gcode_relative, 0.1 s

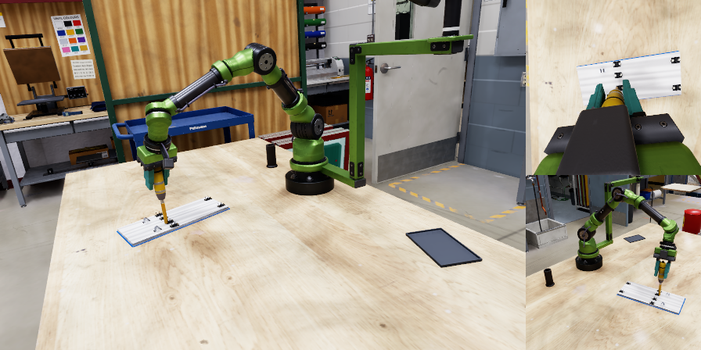R 510 3 138, 11 -41 -91, -96 -28 1, 34. Camera 621 1013 473, -38 -86 -33, -90 43 -8

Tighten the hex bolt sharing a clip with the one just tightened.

G91 G1 X0.7 Y0.4 Z0.2 A0.0 B0.0 C0.0 S0.0
